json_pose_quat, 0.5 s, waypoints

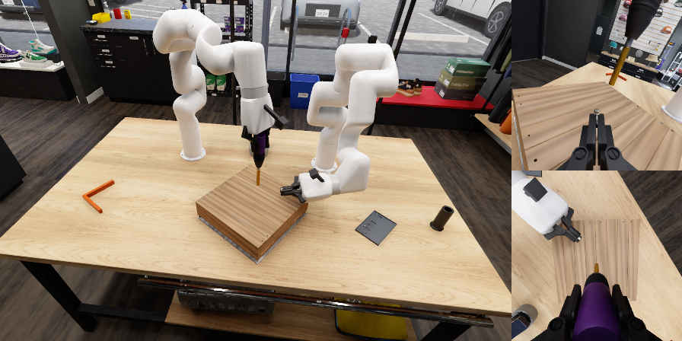R 443 36 351, 12 15 -98, 81 -59 1, 36. L 439 141 157, 23 -97 -9, -93 -24 29, 2. Camera 1147 87 807, -78 -7 -63, -11 99 3
{"right": {"position": [0.443, 0.036, 0.351], "rotation": [0.038, -0.887, -0.452, -0.088], "gripper": 0.036}, "left": {"position": [0.439, 0.141, 0.157], "rotation": [0.493, 0.639, -0.368, 0.463], "gripper": 0.002}}

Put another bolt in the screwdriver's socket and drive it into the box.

{"right": {"position": [0.445, 0.111, 0.359], "rotation": [0.044, -0.874, -0.476, -0.086], "gripper": 0.000}, "left": {"gripper": 0.000}}
